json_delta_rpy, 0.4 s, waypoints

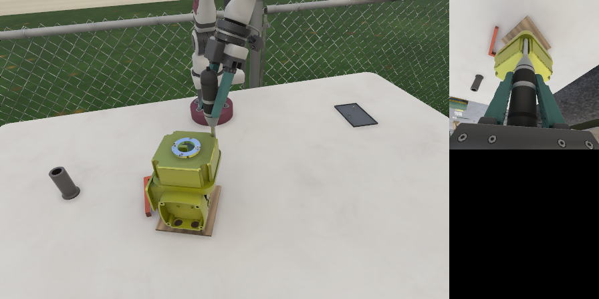R 392 -60 271, 17 -38 -91, 92 40 1, 36. Camera 866 -125 561, -74 15 -65, 22 97 -4

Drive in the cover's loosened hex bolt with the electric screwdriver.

{"arm": {"position": {"x": -0.7, "y": 0.4, "z": -3.3}, "rotation": {"roll": 0.1, "pitch": -0.1, "yaw": 0.2}, "grip": 0.00}}
